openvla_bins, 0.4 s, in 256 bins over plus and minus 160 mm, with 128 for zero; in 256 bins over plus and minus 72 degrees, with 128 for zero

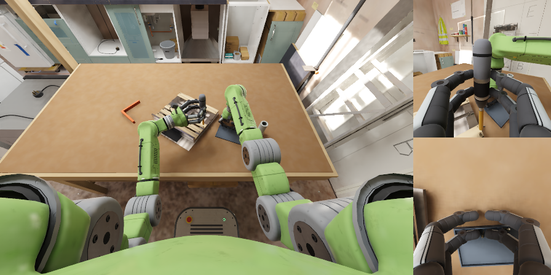R 134 -71 853, 2 48 88, 92 34 -21, 9, tips 18 -12 130, 18 12 131, -18 12 131, -18 -12 130. L -22 -138 669, 87 -43 26, 50 74 -46, 23, tips 19 19 146, 18 -20 146, -18 -20 146, -18 19 145. Base. Head 0 58. Camera 1447, 0 -53 -85

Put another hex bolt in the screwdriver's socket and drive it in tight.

128 128 128 128 128 128 0 128 133 128 128 123 128 128 122 127 128 133 127 128 128 128 128 128 128 17 128 128 128 128 128 128 128 128 128 128 128 128 128 128 128 128 128
